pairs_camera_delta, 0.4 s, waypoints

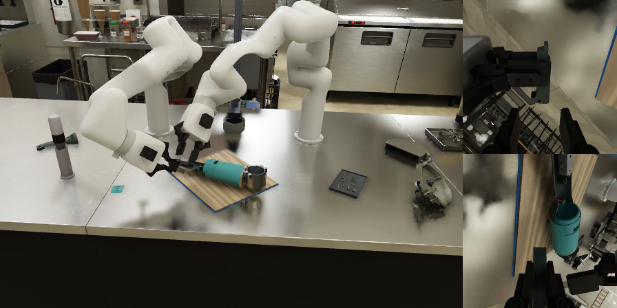R -191 34 1090, 68 43 59, 44 -89 13, 12. L -134 -8 1081, -28 91 -32, 69 42 59, 43. Camera 674, 3 -88 -48

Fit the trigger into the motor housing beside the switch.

R: position x=+0 y=+0 z=+0 grip=-12 | L: position x=-5 y=+17 z=-7 rotation rx=+0.5 ry=-0.5 rz=+0.0 grip=-12
